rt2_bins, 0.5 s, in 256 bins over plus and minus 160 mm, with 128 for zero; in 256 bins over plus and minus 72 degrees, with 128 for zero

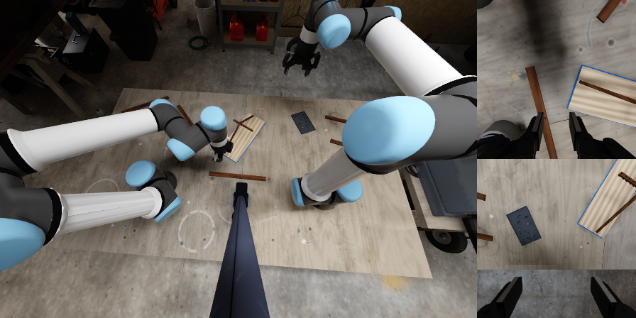R 559 -218 306, 0 0 -100, 0 100 0, 85. L 189 102 159, 1 1 -100, 97 -24 1, 35. Camera -103 4 839, 37 3 -93, 7 -100 0

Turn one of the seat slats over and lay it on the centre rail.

0 128 128 128 128 128 128 1 90 113 71 128 129 147 152
